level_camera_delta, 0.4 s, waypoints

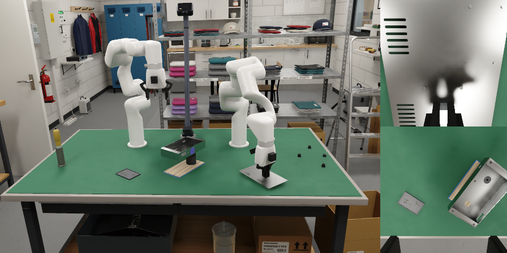R -187 403 1704, 0 100 0, 100 0 -8, 89. L 348 751 1489, 5 100 3, 86 -6 50, 8. Camera 797, -1 32 95, 100 3 0

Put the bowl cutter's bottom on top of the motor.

R549585571454499505500 L465388518500466501492
